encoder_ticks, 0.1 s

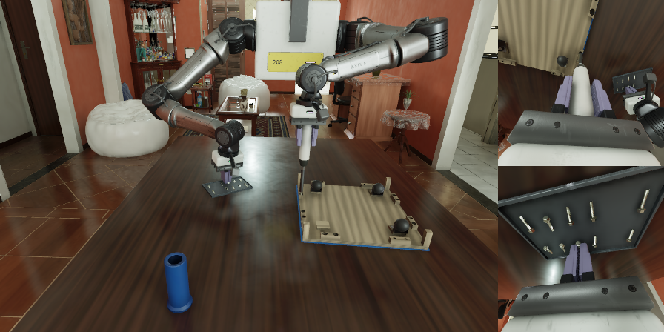R joints 31 48 -67 114 -126 94 32, 339 -248 19, -19 -11 -98, 47 -88 0, 2. L joints 90 15 -107 102 85 -74 -92, 462 -5 197, 3 0 -100, 0 -100 0, 30. Torso joints 376. Base. Camera 1295 -159 466, -92 -1 -39, -1 100 1
2406,2598,1286,3339,614,3115,2411,2,3071,2222,831,3205,3011,1211,996,30,376,0,0,2048

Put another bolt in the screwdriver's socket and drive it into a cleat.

2405,2597,1284,3336,613,3115,2411,0,3069,2224,831,3206,3009,1214,997,1,376,0,0,2048
